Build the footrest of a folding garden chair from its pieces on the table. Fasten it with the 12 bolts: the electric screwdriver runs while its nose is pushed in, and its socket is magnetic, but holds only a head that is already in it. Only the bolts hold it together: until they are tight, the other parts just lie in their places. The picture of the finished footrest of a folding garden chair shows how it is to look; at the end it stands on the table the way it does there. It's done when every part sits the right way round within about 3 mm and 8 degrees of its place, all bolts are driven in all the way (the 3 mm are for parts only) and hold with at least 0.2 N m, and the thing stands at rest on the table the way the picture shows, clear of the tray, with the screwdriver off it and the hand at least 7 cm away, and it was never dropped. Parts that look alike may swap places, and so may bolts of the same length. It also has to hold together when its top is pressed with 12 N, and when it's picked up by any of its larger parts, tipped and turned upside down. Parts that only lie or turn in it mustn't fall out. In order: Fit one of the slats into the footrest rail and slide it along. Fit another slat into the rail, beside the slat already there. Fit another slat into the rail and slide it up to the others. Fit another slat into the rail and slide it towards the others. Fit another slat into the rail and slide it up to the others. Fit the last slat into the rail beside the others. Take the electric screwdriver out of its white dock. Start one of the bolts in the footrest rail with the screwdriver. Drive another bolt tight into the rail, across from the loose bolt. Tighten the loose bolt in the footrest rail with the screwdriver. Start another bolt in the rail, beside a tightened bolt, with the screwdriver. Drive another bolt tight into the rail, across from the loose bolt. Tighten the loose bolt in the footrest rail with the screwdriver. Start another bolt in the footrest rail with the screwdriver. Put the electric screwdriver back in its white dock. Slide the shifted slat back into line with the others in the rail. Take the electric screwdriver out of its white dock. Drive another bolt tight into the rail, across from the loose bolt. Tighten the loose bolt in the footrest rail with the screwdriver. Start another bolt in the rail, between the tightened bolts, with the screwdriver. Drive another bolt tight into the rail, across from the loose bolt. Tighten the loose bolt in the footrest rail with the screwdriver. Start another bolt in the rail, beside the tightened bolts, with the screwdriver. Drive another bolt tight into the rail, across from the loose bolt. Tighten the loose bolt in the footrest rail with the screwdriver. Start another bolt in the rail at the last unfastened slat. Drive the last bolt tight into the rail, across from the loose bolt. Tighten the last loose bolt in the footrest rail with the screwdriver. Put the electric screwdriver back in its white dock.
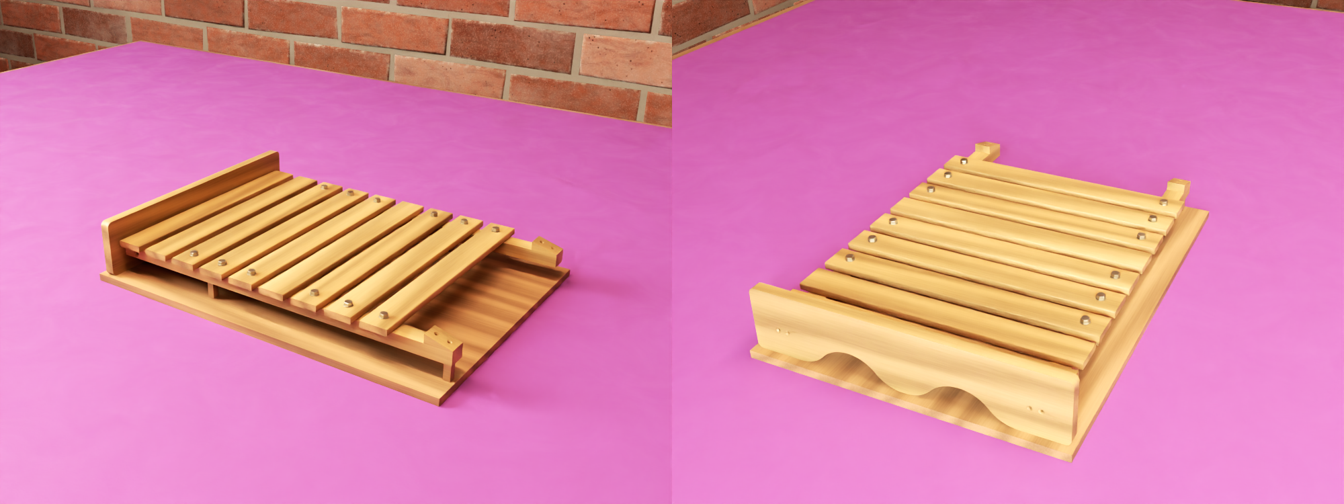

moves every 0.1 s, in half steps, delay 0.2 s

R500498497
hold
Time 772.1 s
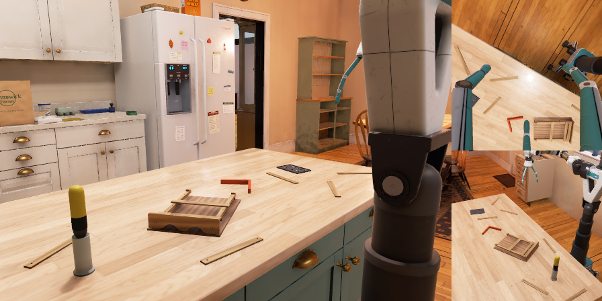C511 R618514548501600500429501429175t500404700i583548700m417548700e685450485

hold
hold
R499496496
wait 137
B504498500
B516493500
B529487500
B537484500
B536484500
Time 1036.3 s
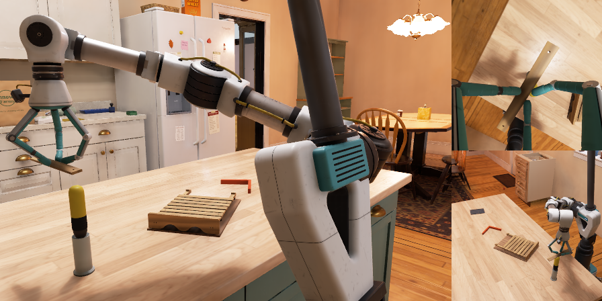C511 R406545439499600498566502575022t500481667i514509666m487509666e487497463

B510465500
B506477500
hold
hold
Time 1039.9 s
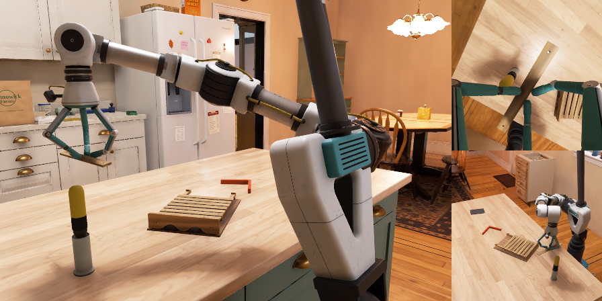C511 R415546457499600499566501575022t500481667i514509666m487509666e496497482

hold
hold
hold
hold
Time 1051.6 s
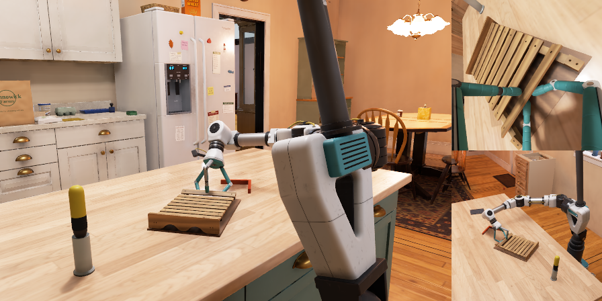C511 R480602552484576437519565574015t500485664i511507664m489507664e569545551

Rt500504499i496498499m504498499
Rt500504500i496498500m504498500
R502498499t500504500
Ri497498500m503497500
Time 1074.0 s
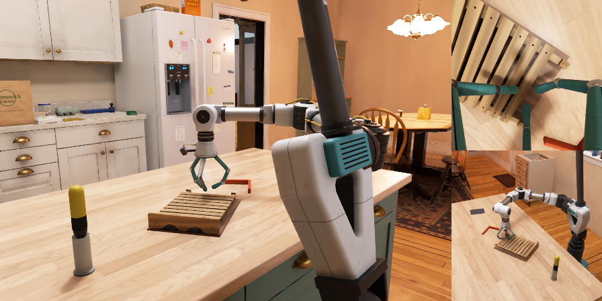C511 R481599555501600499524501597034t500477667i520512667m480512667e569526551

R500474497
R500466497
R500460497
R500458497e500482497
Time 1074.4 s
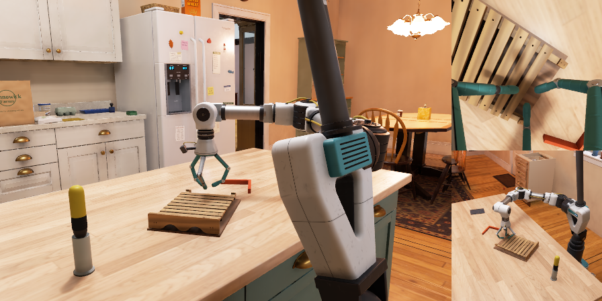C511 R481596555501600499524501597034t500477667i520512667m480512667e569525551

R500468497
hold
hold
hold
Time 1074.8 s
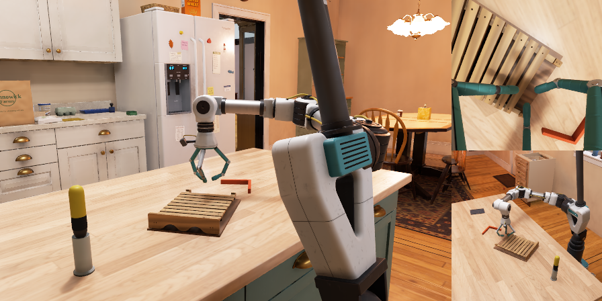C511 R481590555500600499524501597034t500477667i520512667m480512667e569522551

hold
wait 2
B500507500
B501520500
B502535499
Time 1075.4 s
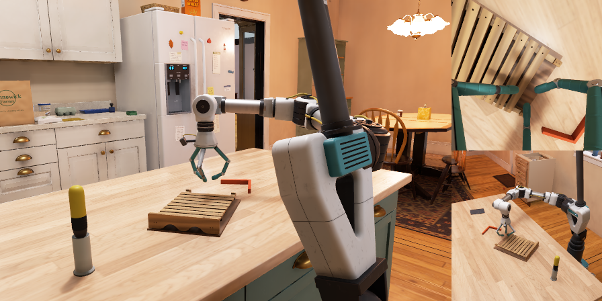C511 R481590555501600499524501597034t500477667i520512667m480512667e568522550

B502545499
B501546500
B501535500
B501516500
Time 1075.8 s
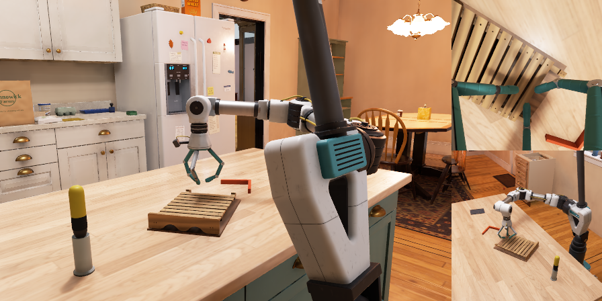C511 R469590545501600499524501597034t500477667i520512667m480512667e554521538

hold
hold
hold
hold
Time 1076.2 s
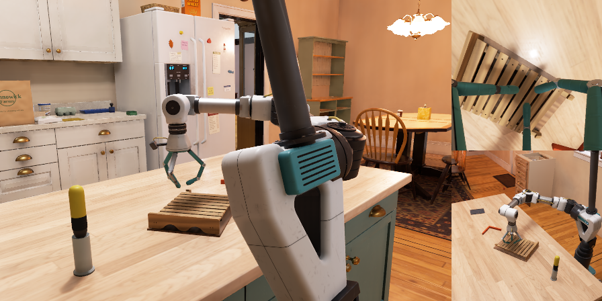C511 R463590539501600500524500597034t500477667i520512667m480512667e557523536

hold
hold
hold
hold
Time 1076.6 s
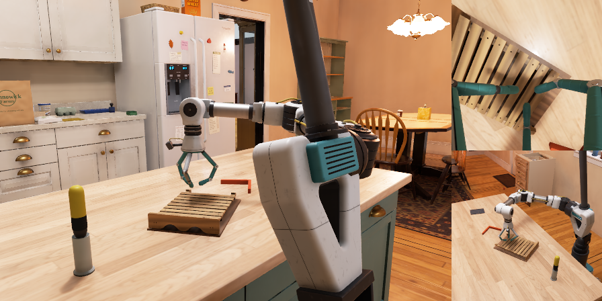C511 R466591541500600498524501597034t500477667i520512667m480512667e550521535

hold
hold
R519502516498500504500
hold
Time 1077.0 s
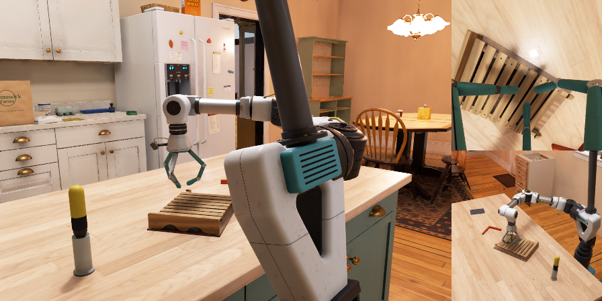C511 R463590539501600500524500597034t500477667i520512667m480512667e555522536

R482490479503500497500 B500501500
hold
hold
hold
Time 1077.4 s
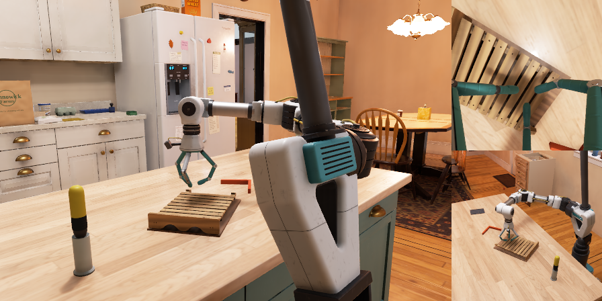C511 R466590541500600499524501597034t500477667i520512667m480512667e552521536

hold
hold
hold
hold
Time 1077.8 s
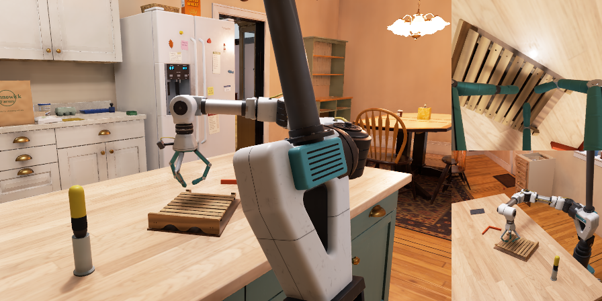C511 R466590542501600499525501597034t500477667i520512667m480512667e557522537

hold
hold
hold
hold
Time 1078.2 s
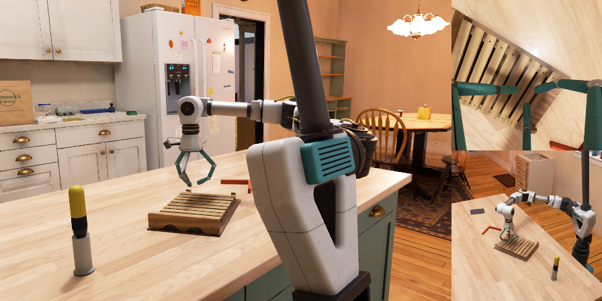C511 R466590542501600499525501597034t500477667i520512667m480512667e553522536

hold
hold
hold
hold
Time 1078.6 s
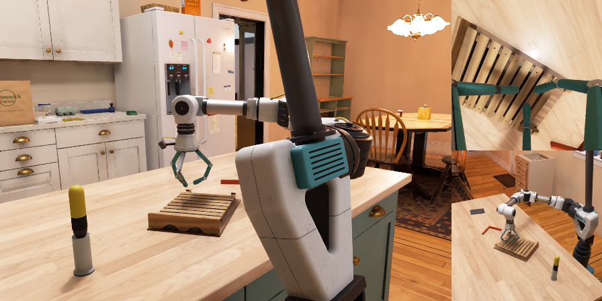C511 R467590543500600499525501597034t500477667i520512667m480512667e556522537

hold
hold
hold
hold
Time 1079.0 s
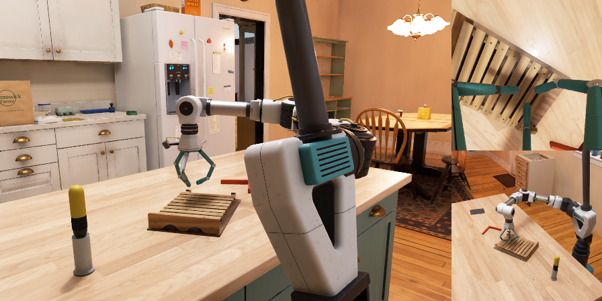C511 R466590542501600499525501597034t500477667i520512667m480512667e554522536

hold
hold
hold
hold
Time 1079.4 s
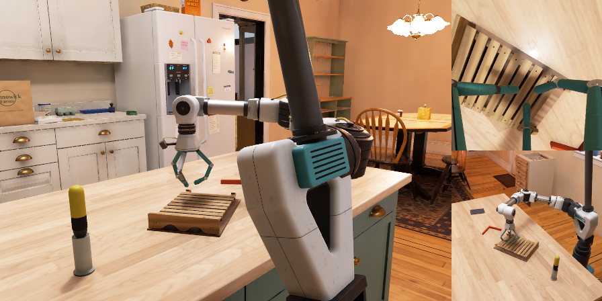C511 R467590543500600499525501597034t500477667i520512667m480512667e556522537

hold
hold
hold
hold
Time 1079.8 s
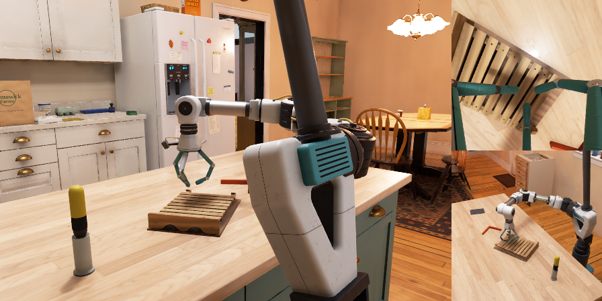C511 R466590542501600499525501597034t500477667i520512667m480512667e554522536

hold
hold
hold
hold
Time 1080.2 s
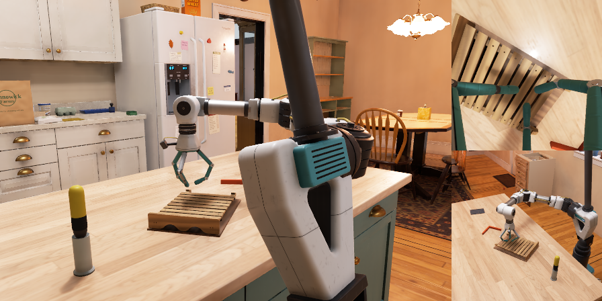C511 R467590543500600499525501597034t500477667i520512667m480512667e556522537

hold
hold
hold
R503486500
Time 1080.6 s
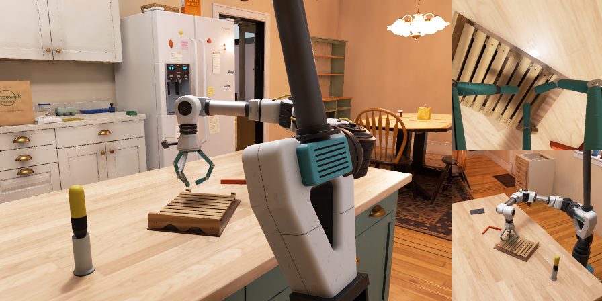C511 R466590542501600499525501597034t500477667i520512667m480512667e554522536

R500464494t500499500i501501500m499501500
R486438475m498501500
R468416448m499501500
R456404427t500498500i502501500m498501500
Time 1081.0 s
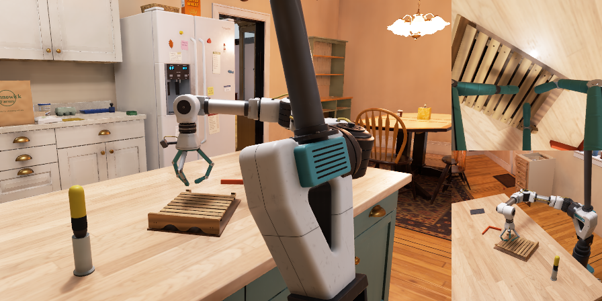C511 R466587542500600499525501597035t500476667i521512667m480512667e554520536

R449400417t500499500i501500500m499500500
R453400411t500497500i502501500m498501500
R458402412t500499500i501500500m499500500
R464404412t500497500i502502500m498502500e447450472
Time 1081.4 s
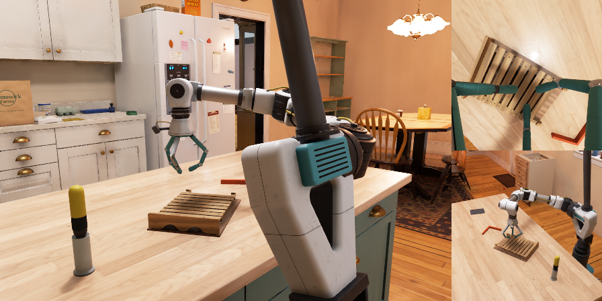C511 R459572530500600499525501597039t500474667i522513667m478513667e545513533

R464404415t500499500i501501500m499501500
R463410411t500497500i502501500m498501500e443444462
R457416407i502501500m498501500e444434453
R451434397t500499500
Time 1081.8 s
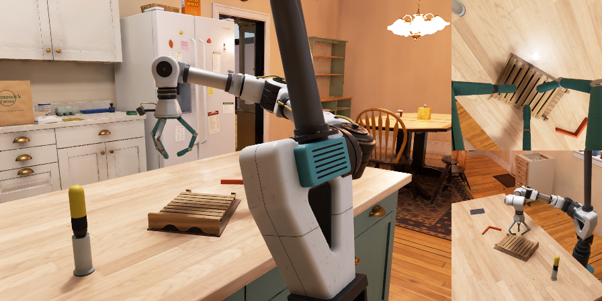C511 R453558518500600499525501597043t500472667i524514667m476514667e539506529

R443460385
R438486382e427478455
R433498383
R435498382
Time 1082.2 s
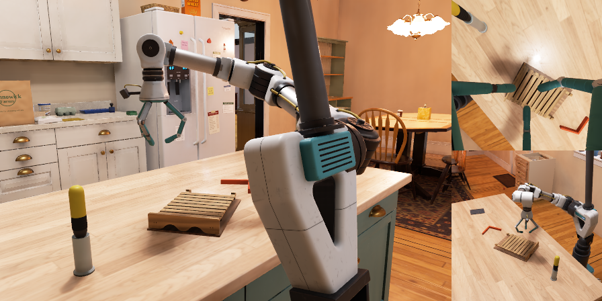C511 R444546499500600499525501597047t500470667i526515668m474515667e525495519

R435492376
R437494372
R437498375
R435502379
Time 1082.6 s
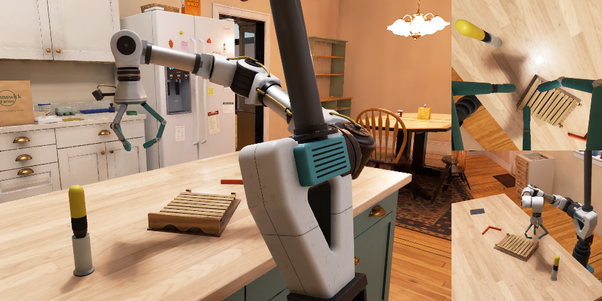C511 R433546479501600499525500597047t500470667i526515668m474515667e511493509

R438500379
R441498379
R442500384e436496413
R449500401500502503500
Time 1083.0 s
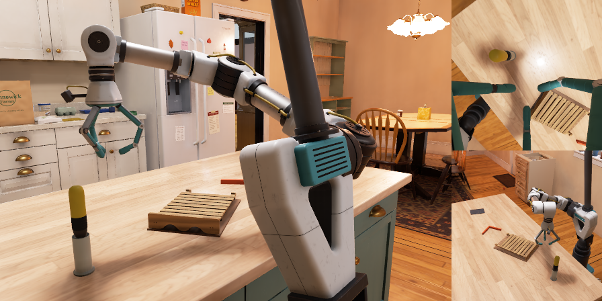C511 R422546459501600499525501597047t500470667i526515668m474515667e498492495

R460500423
R475498450
R488498474
hold
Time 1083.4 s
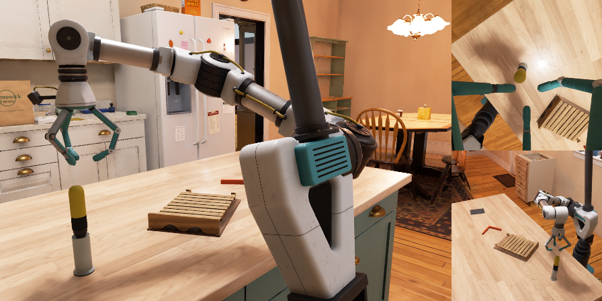C511 R414546444500600499525501597047t500470667i526515668m474515667e491491485

hold
hold
hold
hold
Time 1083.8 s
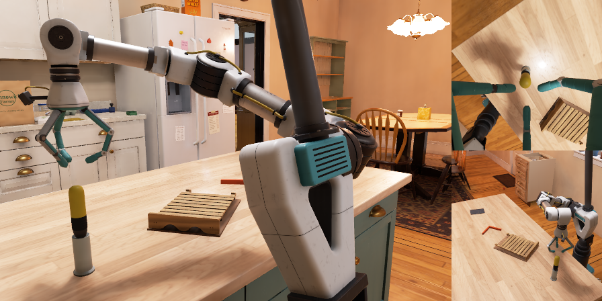C511 R412546441500600499526501597047t500470667i526515668m474515667e490492482

hold
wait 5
R500504497
R503522495498500501500
R502540493
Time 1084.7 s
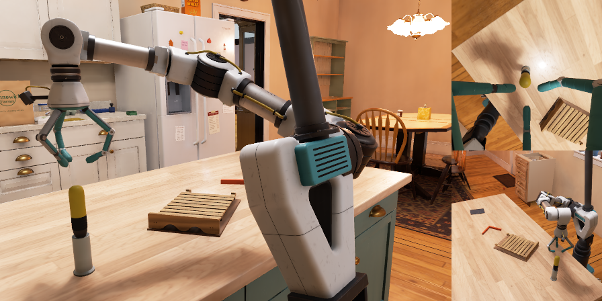C511 R413546441500600499526501597047t500470667i526515668m474515667e490492482

R502554493497500503500
R502560493497500503500
R502568493497500503500
R502574496
